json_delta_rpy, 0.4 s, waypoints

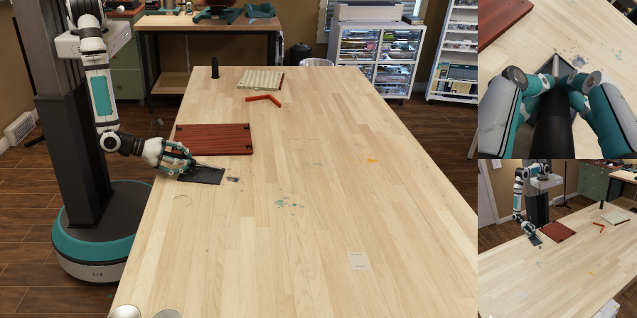R 479 -433 817, 92 14 -36, 0 -93 -37, 25, tips 0 -18 145, 15 -4 146, 10 15 146, -14 20 146, -24 -7 146. Base. Camera 684 -1569 1505, -2 86 -52, 100 2 0

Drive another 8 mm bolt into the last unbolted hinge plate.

{"arm": {"position": {"x": 2.0, "y": -1.8, "z": -0.9}, "rotation": {"roll": 27.2, "pitch": 6.9, "yaw": -8.0}, "grip": 0.06, "thumb": {"thumb_x": 1.0, "thumb_y": 29.4, "thumb_z": -22.4}, "index": {"index_x": -24.8, "index_y": 6.6, "index_z": -16.0}, "middle": {"middle_x": -22.6, "middle_y": -29.2, "middle_z": -29.8}, "ring": {"ring_x": 18.9, "ring_y": -33.2, "ring_z": -27.0}, "little": {"little_x": 38.0, "little_y": 13.0, "little_z": -30.0}}, "base": {"forward": 0.2, "left": -0.1, "turn_left": 0.0}}
